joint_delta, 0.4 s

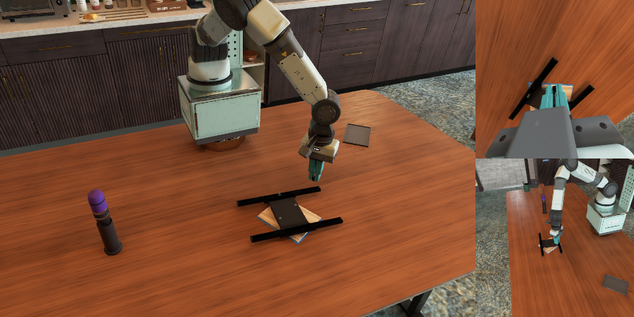R joints 4 54 36 104 -49 38 -71, 448 148 869, 0 0 -100, 74 67 1, 7. Camera 1099 -329 1505, -76 28 -59, 35 94 -1

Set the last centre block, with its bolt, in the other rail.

R520510471441550514568493
